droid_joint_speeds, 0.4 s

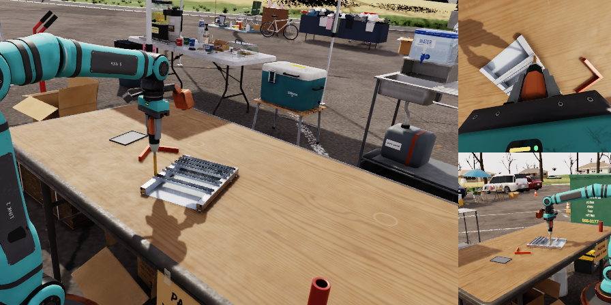R joints -14 -9 109 0 79 16, 554 119 191, 1 -2 -100, 4 100 -1, 34. Base. Camera -182 -840 659, 70 59 -40, 67 -74 8

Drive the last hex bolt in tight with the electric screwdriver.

[0.01, -0.01, 0.01, 0.00, 0.00, -0.01, 0.79, 0.000, 0.000, 0.000]
